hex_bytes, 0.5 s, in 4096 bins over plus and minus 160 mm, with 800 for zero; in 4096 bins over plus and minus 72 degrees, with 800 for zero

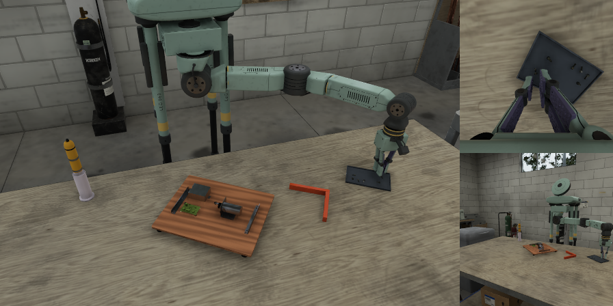R 522 744 937, 0 100 0, -99 0 -16, 12. Base. Camera 779, -1 58 81, 100 1 0

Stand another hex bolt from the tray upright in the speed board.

82B7F88867FE8007F7E67800800800
